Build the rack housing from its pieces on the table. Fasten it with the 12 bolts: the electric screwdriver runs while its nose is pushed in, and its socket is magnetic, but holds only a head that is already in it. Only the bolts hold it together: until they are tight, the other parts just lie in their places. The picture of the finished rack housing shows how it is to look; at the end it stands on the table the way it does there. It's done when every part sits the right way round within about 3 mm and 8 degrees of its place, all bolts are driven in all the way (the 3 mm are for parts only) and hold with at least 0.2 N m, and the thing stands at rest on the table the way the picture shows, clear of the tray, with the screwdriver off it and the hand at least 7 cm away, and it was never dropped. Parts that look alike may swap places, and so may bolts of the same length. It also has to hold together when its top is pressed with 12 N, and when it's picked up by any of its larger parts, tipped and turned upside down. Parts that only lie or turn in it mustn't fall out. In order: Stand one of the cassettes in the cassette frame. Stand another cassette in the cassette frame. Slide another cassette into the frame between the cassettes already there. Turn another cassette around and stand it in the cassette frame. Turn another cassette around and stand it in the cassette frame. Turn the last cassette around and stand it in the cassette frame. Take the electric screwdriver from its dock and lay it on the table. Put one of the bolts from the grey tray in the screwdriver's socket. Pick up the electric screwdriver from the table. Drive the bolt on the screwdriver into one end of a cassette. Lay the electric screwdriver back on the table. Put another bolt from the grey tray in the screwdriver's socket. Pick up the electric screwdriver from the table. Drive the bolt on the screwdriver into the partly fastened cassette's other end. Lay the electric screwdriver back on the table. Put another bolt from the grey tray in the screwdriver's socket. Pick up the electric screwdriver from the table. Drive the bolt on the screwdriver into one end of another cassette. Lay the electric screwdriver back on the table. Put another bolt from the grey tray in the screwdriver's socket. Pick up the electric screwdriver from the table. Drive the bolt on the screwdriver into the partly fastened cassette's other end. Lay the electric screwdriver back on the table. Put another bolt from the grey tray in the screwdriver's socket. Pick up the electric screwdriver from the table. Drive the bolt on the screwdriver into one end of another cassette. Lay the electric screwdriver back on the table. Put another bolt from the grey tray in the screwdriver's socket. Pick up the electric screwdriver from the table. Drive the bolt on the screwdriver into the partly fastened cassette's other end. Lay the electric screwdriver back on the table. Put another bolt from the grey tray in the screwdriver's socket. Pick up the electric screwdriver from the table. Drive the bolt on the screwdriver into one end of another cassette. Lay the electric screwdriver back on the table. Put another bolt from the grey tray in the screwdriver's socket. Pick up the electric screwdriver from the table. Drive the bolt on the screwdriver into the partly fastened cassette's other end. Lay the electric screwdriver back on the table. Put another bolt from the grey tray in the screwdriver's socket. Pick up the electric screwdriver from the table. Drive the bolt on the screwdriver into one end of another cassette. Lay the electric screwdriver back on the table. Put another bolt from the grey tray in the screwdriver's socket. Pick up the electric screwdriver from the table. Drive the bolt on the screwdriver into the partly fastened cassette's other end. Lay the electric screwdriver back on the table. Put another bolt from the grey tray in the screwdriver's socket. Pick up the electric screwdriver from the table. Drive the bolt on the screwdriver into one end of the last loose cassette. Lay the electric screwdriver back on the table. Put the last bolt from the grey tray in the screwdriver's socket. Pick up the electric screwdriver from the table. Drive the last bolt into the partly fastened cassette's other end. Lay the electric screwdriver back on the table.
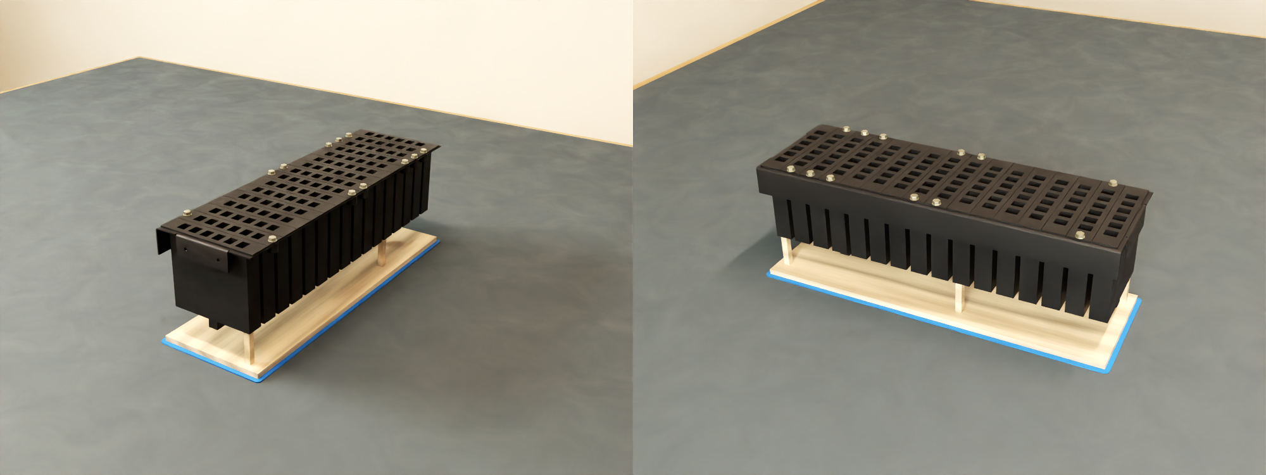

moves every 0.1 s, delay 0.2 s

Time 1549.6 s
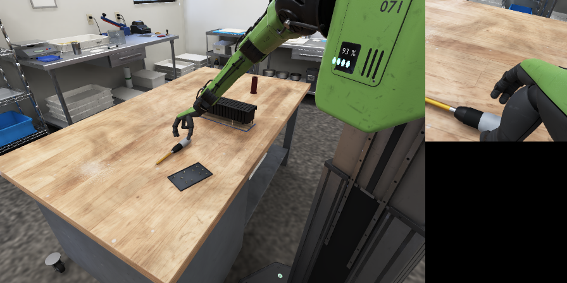C533 R465636476483591462417507555052t515513624i524580626m506580625r490540566e535538455

hold
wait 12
R501502500501501501500
R501506501502501502500
R501511500502501503500
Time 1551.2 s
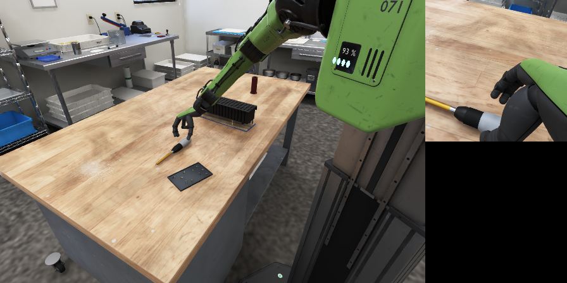C533 R465636476483591462417507555052t515513624i524580626m506580625r490540566e535538455

R500517500502502504500
R500518500502502504500
R500516500502501503500
R500513499502501502500
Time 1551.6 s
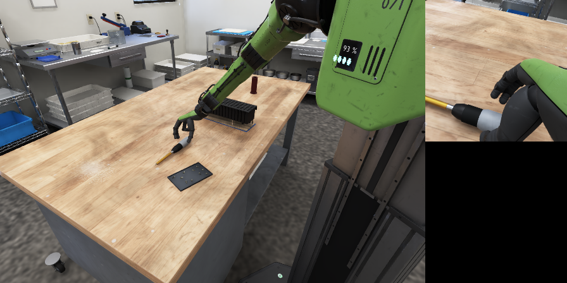C533 R465641476478591465418502557052t515513624i524580626m506580625r490540566e536544451

R500509499
R501506500501501500500
hold
hold
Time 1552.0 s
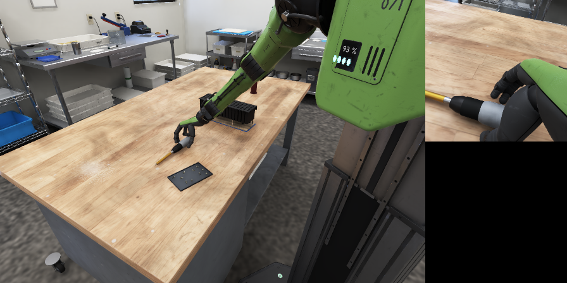C533 R465646476474591468419497558052t515513624i524580626m506580625r490540566e536551447

hold
hold
R500500498500500501500t500505500i500496500m500496500
Ri500495500m500495500
